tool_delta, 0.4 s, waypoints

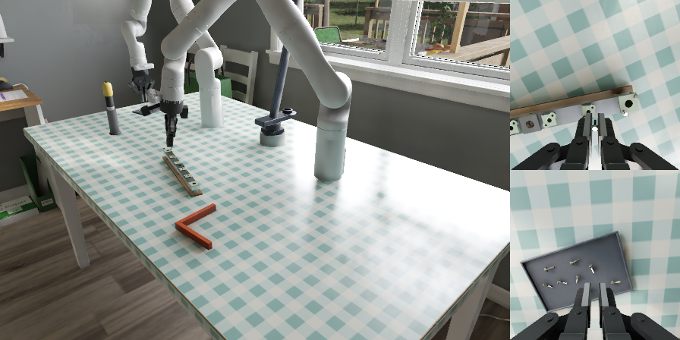R -543 500 1832, 1 100 0, -80 1 -60, 8. L -293 484 1223, -15 99 2, -28 -6 96, 6. Camera 1339, 0 44 90, 100 1 0

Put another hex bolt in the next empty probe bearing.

R493497524499499499501 L497498514505501508494
